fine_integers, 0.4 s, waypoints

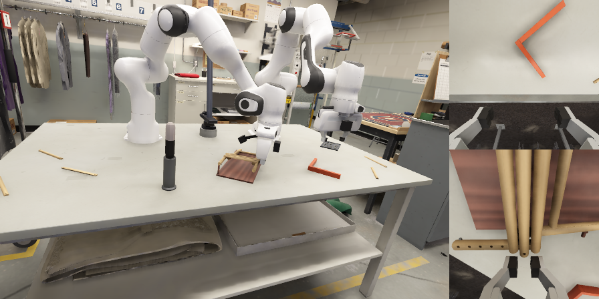R 540 55 69, 0 0 -100, -79 61 0, 16. L 598 321 170, 0 0 -100, 0 100 0, 80. Camera 1292 -425 406, -87 36 -33, 35 93 10
54042,5471,6861,13801,-28181,-11,1636,59775,32066,16962,1,-31370,-9,8000

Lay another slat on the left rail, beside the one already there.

54262,5849,6875,13926,-28125,-14,1636,59788,32053,16964,-1,-31372,-21,8000
